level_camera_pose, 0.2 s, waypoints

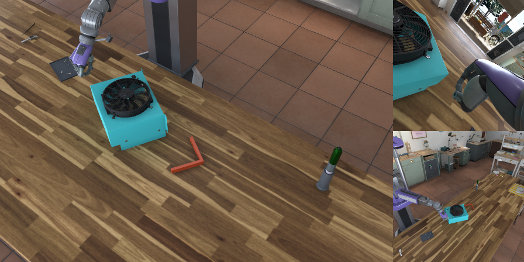R -452 1192 1278, 0 100 -2, -47 -1 -88, 0, tips 18 42 103, 20 51 103, 7 33 74, -8 29 67, -17 31 59. Base. Camera 1344, 0 77 63, 100 0 0
R387798569500600498453499412000t500500500i500500500m500500500r500500500l500500500 B500500500

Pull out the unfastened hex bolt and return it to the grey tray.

R381801578500600499453499412000t500504496i500498499r500500499l501500501
